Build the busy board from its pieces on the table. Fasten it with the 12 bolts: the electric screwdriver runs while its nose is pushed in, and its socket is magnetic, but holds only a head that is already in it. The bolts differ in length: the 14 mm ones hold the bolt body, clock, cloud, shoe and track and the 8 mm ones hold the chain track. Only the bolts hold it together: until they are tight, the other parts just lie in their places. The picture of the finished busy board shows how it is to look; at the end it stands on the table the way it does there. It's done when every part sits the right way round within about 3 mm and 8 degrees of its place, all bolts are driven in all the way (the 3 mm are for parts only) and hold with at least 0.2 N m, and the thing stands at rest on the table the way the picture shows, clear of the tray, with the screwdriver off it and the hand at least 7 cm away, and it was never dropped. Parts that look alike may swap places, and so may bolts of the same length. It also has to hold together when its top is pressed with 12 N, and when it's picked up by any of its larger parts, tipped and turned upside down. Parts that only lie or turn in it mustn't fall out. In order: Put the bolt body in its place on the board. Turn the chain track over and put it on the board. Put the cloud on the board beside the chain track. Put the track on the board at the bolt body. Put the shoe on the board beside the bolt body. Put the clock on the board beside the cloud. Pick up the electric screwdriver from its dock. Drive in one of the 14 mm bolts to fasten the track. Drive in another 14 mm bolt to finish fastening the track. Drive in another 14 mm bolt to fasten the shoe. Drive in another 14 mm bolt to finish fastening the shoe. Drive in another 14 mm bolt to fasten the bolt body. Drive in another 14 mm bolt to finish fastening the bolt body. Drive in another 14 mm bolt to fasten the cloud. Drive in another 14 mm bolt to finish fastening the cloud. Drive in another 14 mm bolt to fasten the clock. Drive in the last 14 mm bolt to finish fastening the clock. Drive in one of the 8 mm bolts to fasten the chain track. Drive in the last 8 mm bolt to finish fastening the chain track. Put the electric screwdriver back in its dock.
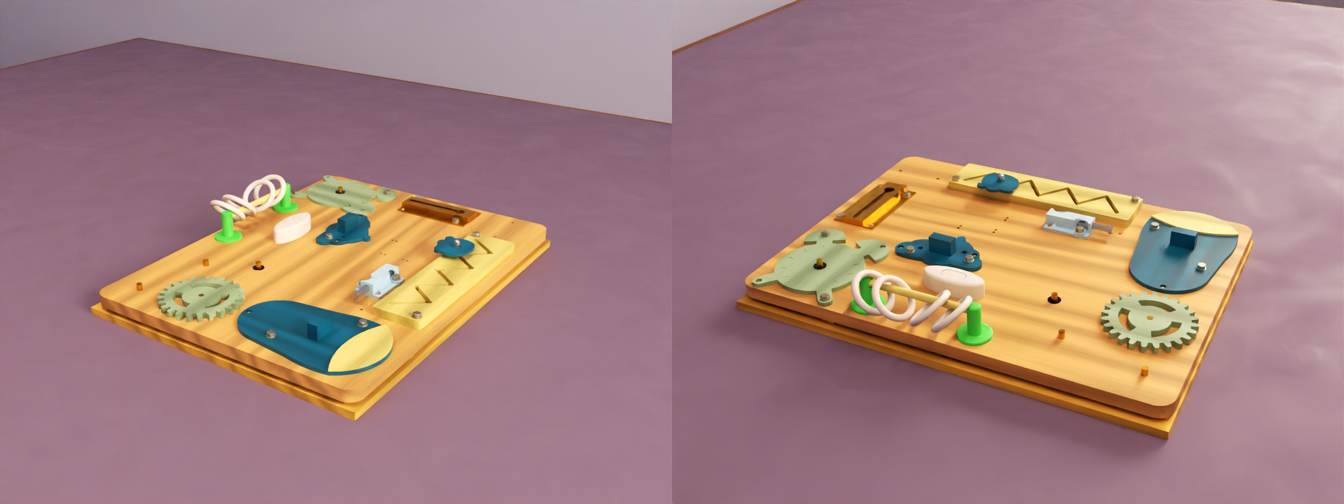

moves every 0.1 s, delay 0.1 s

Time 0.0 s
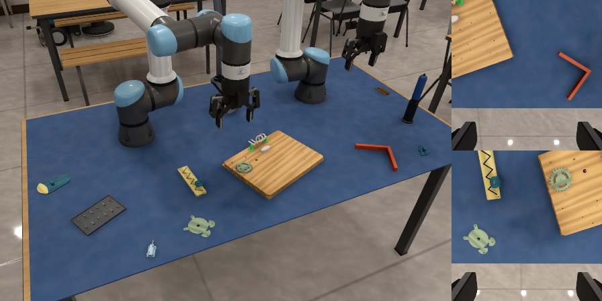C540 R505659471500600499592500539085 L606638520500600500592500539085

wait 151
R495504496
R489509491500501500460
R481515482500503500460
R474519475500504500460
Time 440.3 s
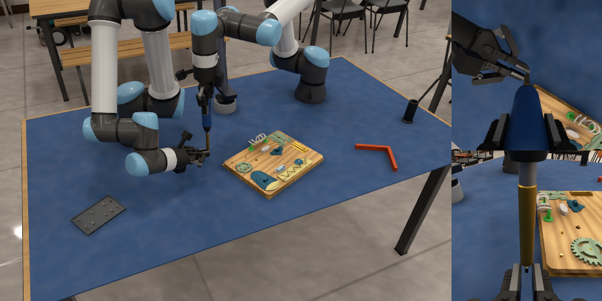C540 R481714506568535564568500427017 L483669508500600501525499597032

hold
R498498498 L501496500
R493496493 L503490500
R486495485500501501493 L514488497500497501500
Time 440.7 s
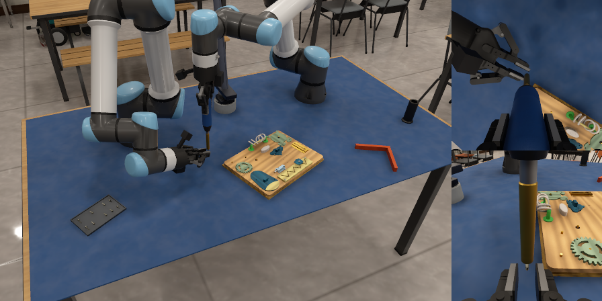C540 R480714506568535564568500427016 L484668508500600501526499597032

R479494477500503504500 L530491491500493501500
R475495472500505507500 L541497486500489500500
R476497473500509510500 L544502484500486499500
R476499476500511513500 L547505483500485499500
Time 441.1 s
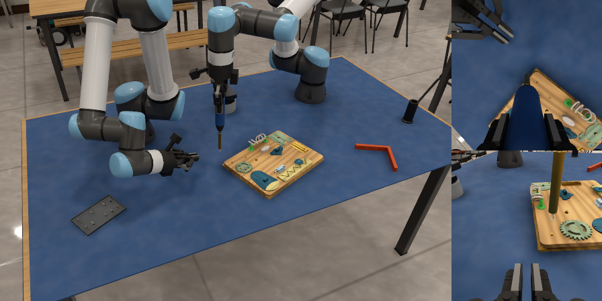C540 R471712496570540559563505423008 L497665503500600501513499599032

R475501478499512514500 L549504482500485500500
R474502479499512514500 L549505482500485500500
R474502479499512515500 L548505482500485500500
R474501480499512515500 L546506482500485499500
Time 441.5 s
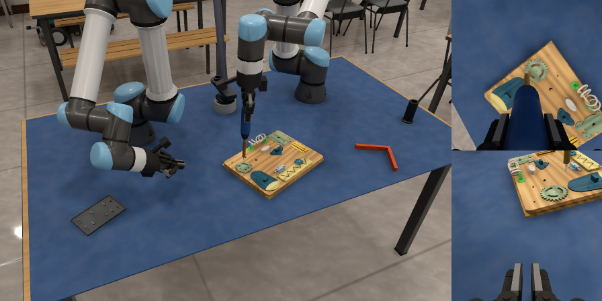C540 R459712486570555546546515413008 L518668495499600501490499600032

R473501481499513515500 L546507483500485499500
R473501481499513514500 L542510486500486499500
R473501481499512514500 L536514489499489500500
R472502480499512515500 L526516492499492500500
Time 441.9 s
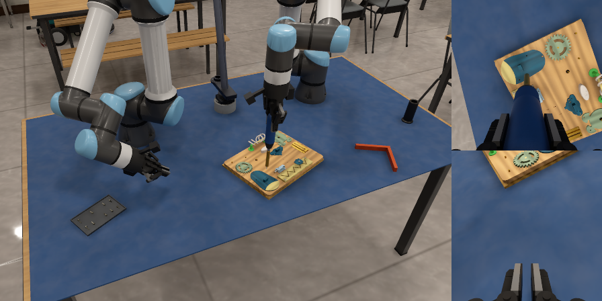C540 R447712478564569533524522406008 L537672488499600501469499595032

R471502481500512515500 L513515496
R471502481499513515500 L503511498500499499500
R471503482499512515500 L499507500
R471504483499512515500 L499503500
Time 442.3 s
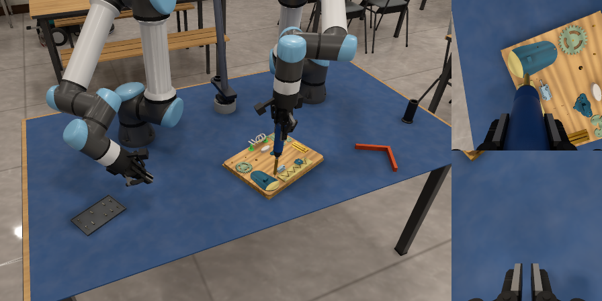C540 R434713470553582522501525403008 L542678486500600500464500593032

R472503483499513515500
R473503481499513515500
R473503480499512515500
R473503480499512514500
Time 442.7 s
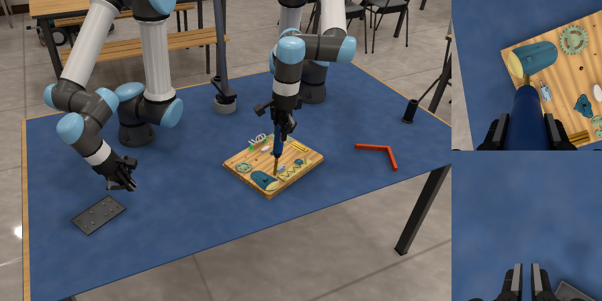C540 R422714462538592513478523405008 L542679486500600500464500593032

R472504481499512514500
R472505481499512515500
R474505481499513515500
R475506480499513515500
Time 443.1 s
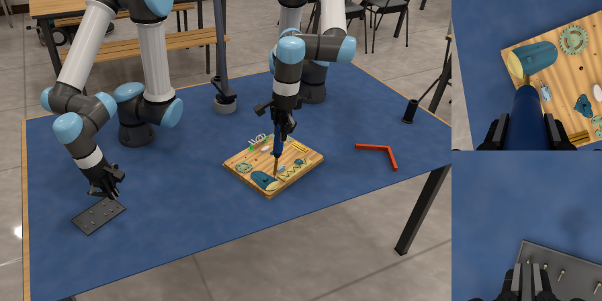C540 R409716454520598507457516411008 L542679486500600500464500593032

R474507480499512515500
R474509481499511514500
R476511482499510513500
R481512485499508510500
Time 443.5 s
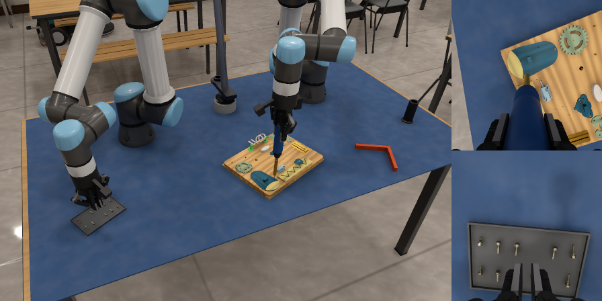C540 R397720445499600505438504421008 L542679486500600500464500593032

R488512491
R494510495499501502500
R498508498
R500505500
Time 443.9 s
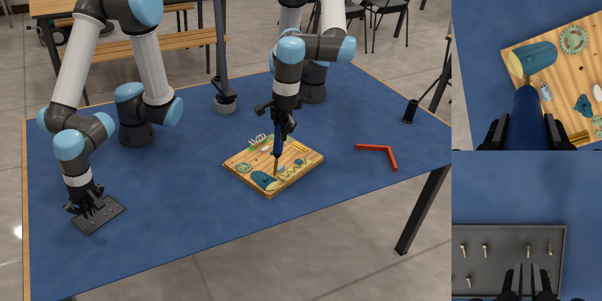C540 R393724443495600505435500424008 L542679486500600500464500593032

hold
hold
hold
hold
hold
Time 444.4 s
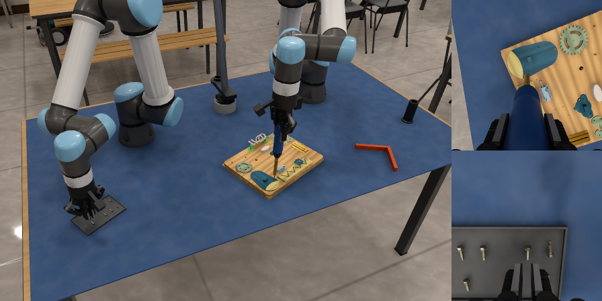C540 R393725443494600505435500424008 L542679486500600500464500593032

hold
hold
hold
hold
hold
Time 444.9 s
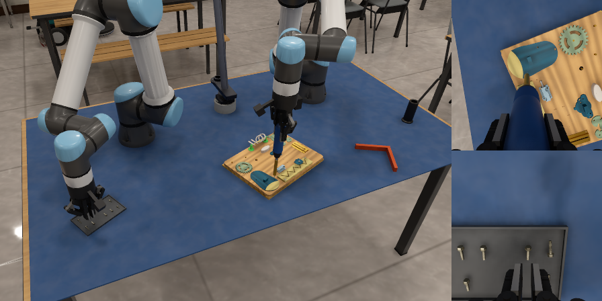C540 R393725443494600505435500424008 L542679486500600500464500593032

hold
hold
hold
hold
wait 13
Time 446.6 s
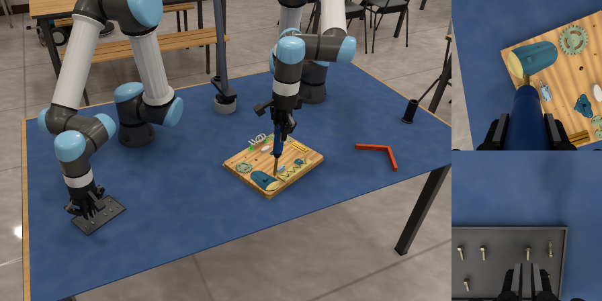C540 R393725443494600505435500424008 L542679486500600500464500593032

hold
hold
hold
hold
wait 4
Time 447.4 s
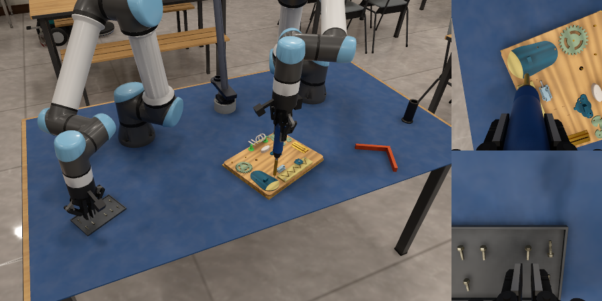C540 R393725443494600505435500424008 L542679486500600500464500593032

hold
hold
hold
hold
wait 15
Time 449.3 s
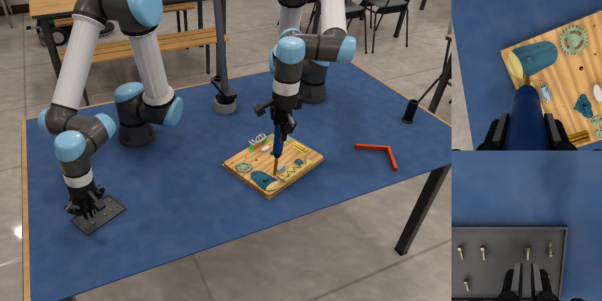C540 R393725443494600505435500424008 L542679486500600500464500593032

hold
hold
hold
hold
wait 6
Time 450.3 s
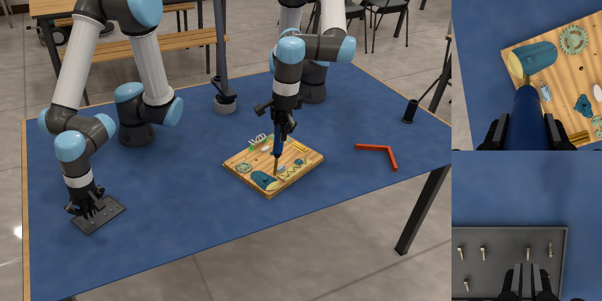C540 R393725443494600505435500424008 L542679486500600500464500593032

hold
hold
hold
hold
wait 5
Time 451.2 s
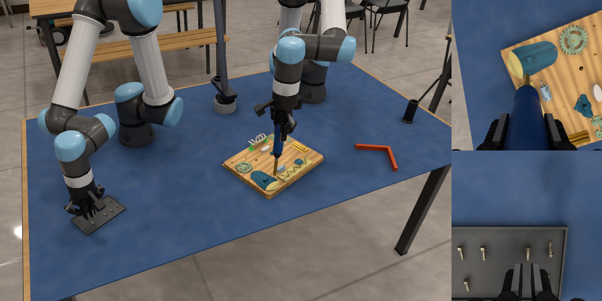C540 R393725443494600505435500424008 L542679486500600500464500593032

hold
hold
hold
hold
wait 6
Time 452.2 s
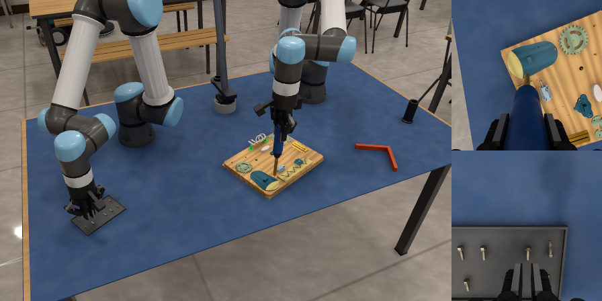C540 R393725443494600505435500424008 L542679486500600500464500593032

hold
L501501501
L501502501
L501503501
L501503501
L500504500
